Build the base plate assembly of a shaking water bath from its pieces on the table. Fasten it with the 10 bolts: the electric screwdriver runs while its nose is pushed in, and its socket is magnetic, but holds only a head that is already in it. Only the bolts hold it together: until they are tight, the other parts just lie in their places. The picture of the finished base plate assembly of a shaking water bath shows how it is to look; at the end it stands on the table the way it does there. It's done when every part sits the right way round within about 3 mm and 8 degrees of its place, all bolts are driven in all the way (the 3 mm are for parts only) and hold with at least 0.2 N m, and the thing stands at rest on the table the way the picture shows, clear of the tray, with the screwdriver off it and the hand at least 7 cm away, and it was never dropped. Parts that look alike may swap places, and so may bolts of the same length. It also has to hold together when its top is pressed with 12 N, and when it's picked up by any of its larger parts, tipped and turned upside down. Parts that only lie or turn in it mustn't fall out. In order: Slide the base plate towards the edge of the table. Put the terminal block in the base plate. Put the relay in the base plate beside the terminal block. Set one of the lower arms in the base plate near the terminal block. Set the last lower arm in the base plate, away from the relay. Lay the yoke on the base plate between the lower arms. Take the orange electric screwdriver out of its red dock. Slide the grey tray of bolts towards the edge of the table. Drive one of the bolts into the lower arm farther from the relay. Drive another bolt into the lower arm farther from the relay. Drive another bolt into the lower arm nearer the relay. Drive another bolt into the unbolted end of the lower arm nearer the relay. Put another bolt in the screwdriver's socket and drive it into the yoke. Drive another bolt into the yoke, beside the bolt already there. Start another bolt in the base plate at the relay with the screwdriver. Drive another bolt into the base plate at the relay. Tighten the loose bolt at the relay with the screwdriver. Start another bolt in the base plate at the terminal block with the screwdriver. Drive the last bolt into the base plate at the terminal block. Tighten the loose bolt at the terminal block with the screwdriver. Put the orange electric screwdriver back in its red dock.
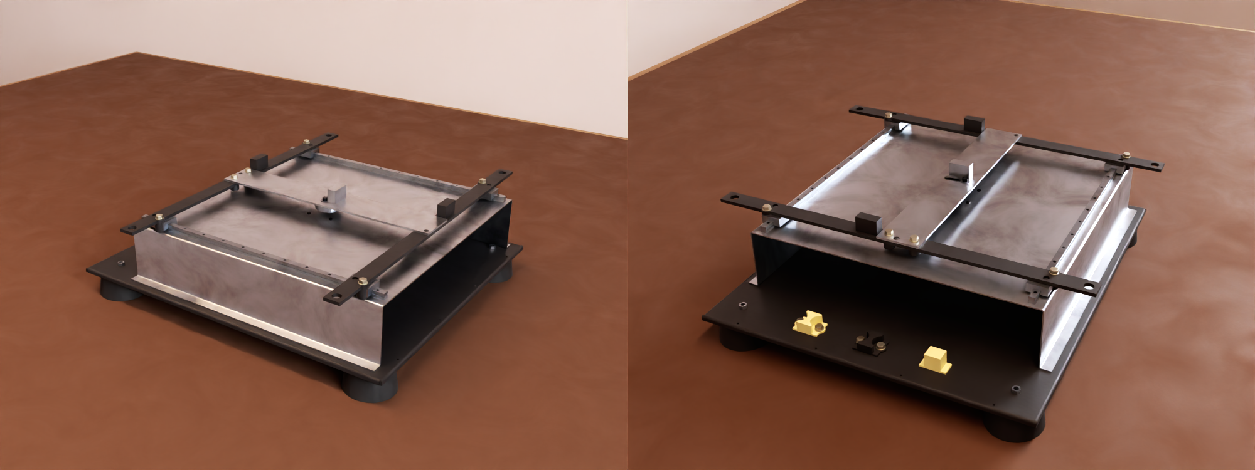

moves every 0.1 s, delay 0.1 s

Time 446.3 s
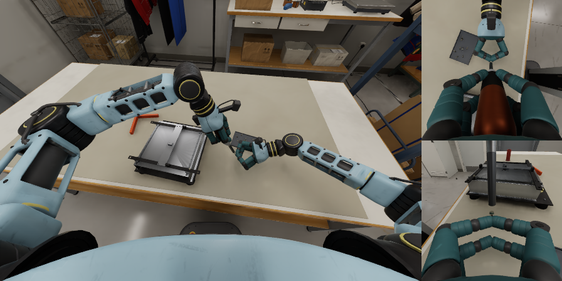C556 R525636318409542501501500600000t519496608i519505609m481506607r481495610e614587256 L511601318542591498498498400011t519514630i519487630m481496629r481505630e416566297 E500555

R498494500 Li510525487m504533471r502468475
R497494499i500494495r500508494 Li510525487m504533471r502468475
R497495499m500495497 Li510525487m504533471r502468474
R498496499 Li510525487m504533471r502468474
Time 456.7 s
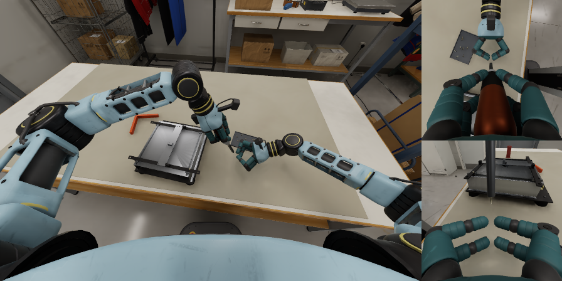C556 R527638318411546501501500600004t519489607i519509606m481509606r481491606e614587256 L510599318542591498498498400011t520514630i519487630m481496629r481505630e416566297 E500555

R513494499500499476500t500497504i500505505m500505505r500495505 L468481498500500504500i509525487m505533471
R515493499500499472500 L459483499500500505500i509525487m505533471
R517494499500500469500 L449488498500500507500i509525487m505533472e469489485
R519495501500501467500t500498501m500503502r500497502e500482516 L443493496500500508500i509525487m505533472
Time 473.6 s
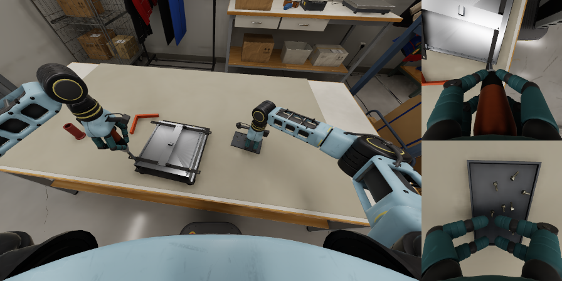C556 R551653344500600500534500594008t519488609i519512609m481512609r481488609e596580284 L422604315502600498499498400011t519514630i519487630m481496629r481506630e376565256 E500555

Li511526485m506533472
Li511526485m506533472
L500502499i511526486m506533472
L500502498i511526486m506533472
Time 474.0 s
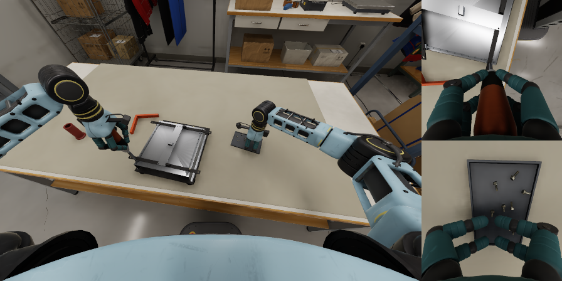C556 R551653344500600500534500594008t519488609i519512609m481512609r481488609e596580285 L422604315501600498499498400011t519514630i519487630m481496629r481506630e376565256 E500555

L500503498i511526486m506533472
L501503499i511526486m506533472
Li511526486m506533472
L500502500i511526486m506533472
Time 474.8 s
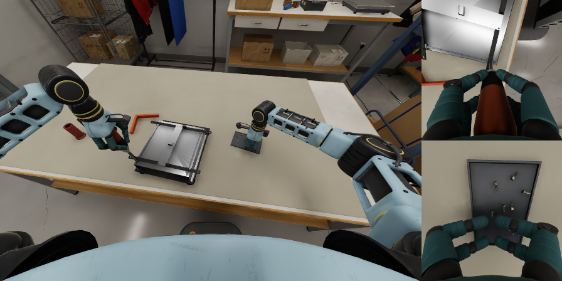C556 R551653344500600500534500594008t519488609i519512609m481512609r481488609e596580285 L422605315501600498499498400011t519514630i519487630m481496629r481506630e376565256 E500555

Li511526486m506533472
Li511526486m506533472
Li511526486m506533472
Li511526486m506533472
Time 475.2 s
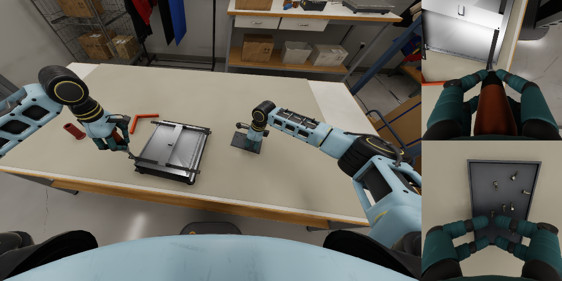C556 R551653344500600500534500594008t519488609i519512609m481512609r481488609e596580285 L422605315502600498499498400011t519514630i519487630m481496629r481506630e376565256 E500555

Li511526486m506533472
Li511526486m506533472
Li511526486m506533472
Li511526486m506533472
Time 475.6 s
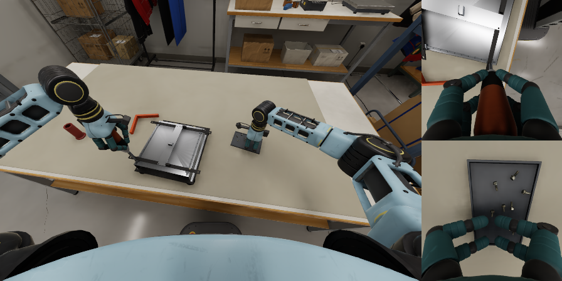C556 R551653344500600500534500594008t519488609i519512609m481512609r481488609e596580285 L422605315501600498499498400011t519514630i519487630m481496629r481506630e376565256 E500555

L500503499i511526486m506533472
Li511526486m506533472
Li511526486m506533472
Li511526486m506533472
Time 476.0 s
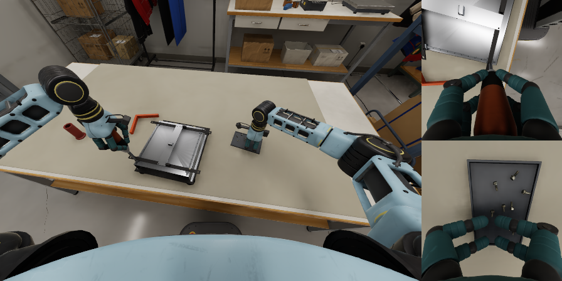C556 R551653344500600500534500594008t519488609i519512609m481512609r481488609e596580285 L422605315502600498499498400011t519514630i519487630m481496629r481506630e376565256 E500555

Li511526486m506533472
Li511526486m506533472
Li511526486m506533472
Li511526486m506533472
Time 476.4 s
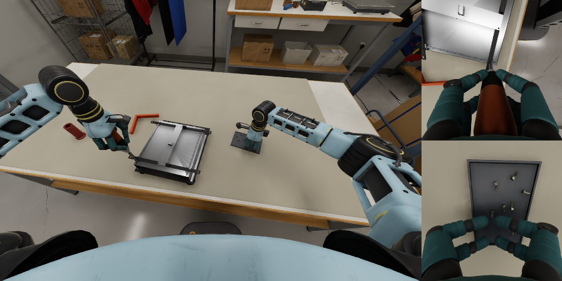C556 R551653344500600500534500594008t519488609i519512609m481512609r481488609e596580285 L422605315502600498499498400011t519514630i519487630m481496629r481506630e376565256 E500555

Li511526485m506533472
L501503499i511526485m506533472
Li511526486m506533472
Li511526486m506533472
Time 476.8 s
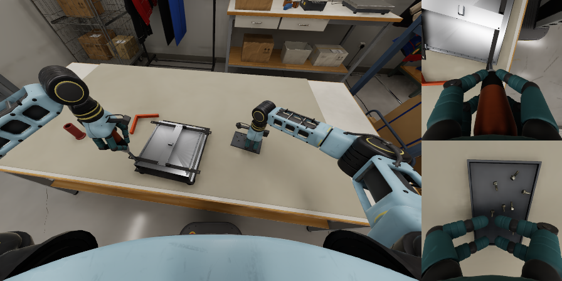C556 R551653344500600500534500594008t519488609i519512609m481512609r481488609e596580285 L422605315501600498499498400011t519514630i519487630m481496629r481506630e376565256 E500555

Li511526486m506533472
Li511526486m506533472
Li511526486m506533472
Li511526486m506533472
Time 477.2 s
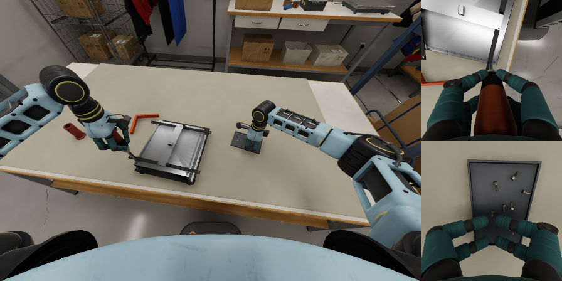C556 R551653344500600500534500594008t519488609i519512609m481512609r481488609e596580285 L422605315501600498499498400011t519514630i519487630m481496629r481506630e376566256 E500555

Li511526486m506533472
Li511526486m506533472e505520503
Li511526486m506533472
Li512526485m507533472r499470479
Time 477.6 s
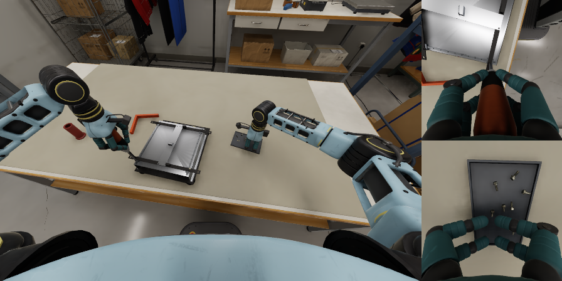C556 R551653344500600500534500594008t519488609i519512609m481512609r481488609e596580285 L422605315501600498499498400011t519514630i519487630m481496629r481506630e377566257 E500555

Li512526485m507533472r499470479
Li512526486m507533472r499470479
Li512526486m507533472r499470479
Li512526486m507533472r499470479
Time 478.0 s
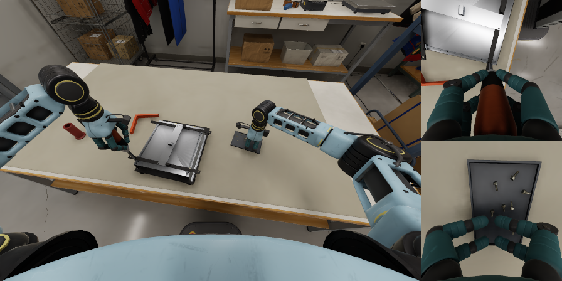C556 R551652344500600500534500594008t519488609i519512609m481512609r481488609e596580285 L422605315501600498499498400011t519514630i519487630m481496629r481506630e377570257 E500555

Li512526486m507533472r499470479
Li512526486m507533472r499470479
Li512526486m507533472r499470479
Li512526486m507533472r499470479
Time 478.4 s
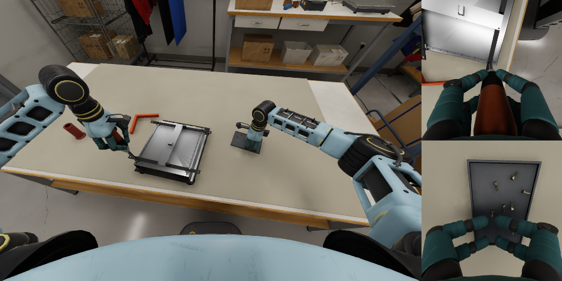C556 R551652344500600500534500594008t519488609i519512609m481512609r481488609e596580285 L422605315501600498499498400011t519514630i519487630m481496629r481506630e377570257 E500555

Li512526486m507533472r499470479
Li512526485m507533472
Li511526486m507533472r499470478
Li511525486m507532472r499470478
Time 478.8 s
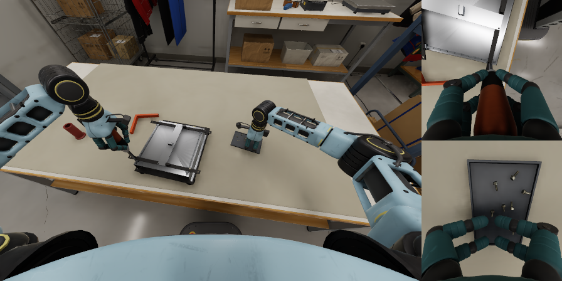C556 R551652344500600500534500594008t519488609i519512609m481512609r481488609e596580285 L422605315501600498499498400011t519514630i519487630m481496629r481506630e377570257 E500555

Li511525486m507532472r499470478
Li511525486m507532472
Li511525486m507532473
Li511525486m507532473
